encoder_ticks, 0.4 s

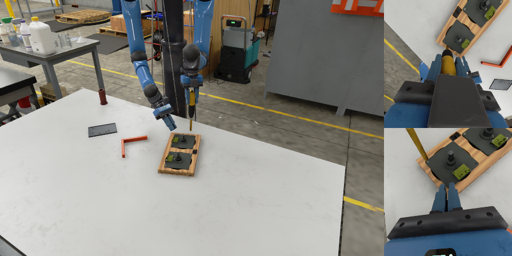R joints -25 12 71 28 -42 134, 563 90 59, 46 57 -69, 82 -57 7, 8. L joints -4 24 97 -3 -113 25, 582 191 230, 13 3 -99, 38 -92 2, 31. Torso joints 734. Base. Camera 1657 290 791, -83 -8 -55, -9 100 1
1761,2182,2852,2368,1565,3578,8,2003,2317,3153,2018,764,2337,31,734,0,0,2048

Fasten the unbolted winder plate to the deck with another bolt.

1730,2324,2639,2490,1592,3470,9,2017,2321,3141,2004,771,2330,0,734,0,0,2048
